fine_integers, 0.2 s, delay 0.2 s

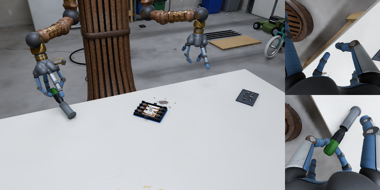R 492 -434 79, 33 14 -93, 33 -94 -2, 28, tips 0 -24 178, 116 0 177, -2 23 179, -115 0 177. L 490 432 130, 0 0 -100, 0 100 0, 33, tips 0 26 179, 146 0 157, 0 -26 179, -144 0 159. Base. Camera 1609 -367 745, -77 31 -56, 36 93 1
49194,-43416,7857,-29687,-5059,-5429,2796,0,-2417,17777,11584,-17,17711,-187,2339,17867,-11528,-14,17652,49033,43221,12951,-76,31381,45,3296,0,2634,17872,14562,11,15725,5,-2622,17868,-14401,-33,15943,0,0,0

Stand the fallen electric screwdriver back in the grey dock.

50775,-42838,10678,-29827,-5078,-4979,1285,0,-928,16966,11637,-17,17655,217,-57,16562,-11524,-14,17651,49048,43212,12931,-75,31374,17,3303,0,2639,17871,14550,11,15745,5,-2629,17864,-14638,-35,15740,-12,-2,3
